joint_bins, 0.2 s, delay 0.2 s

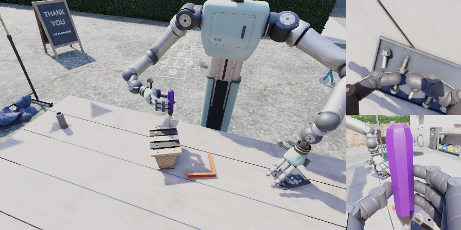R joints -8 40 7 103 -62 35 113, 464 -194 262, 34 94 0, 94 -34 1, 21, tips 0 -21 144, 23 18 146, 0 18 146, -23 18 146. L joints 53 64 -81 90 -57 -13 67, 482 392 25, 11 -10 -99, -73 66 -14, 5, tips 0 12 129, 23 -102 129, 0 -10 130, -23 -103 129. Torso joints 807. Base. Camera 1213 66 807, -75 -24 -61, -33 94 3

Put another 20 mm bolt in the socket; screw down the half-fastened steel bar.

128 128 129 130 128 127 131 12 128 128 128 128 128 128 128 128 128 128 128 128 127 127 127 129 129 127 124 11 128 128 128 128 128 128 128 128 128 128 128 128 128 128 128 128
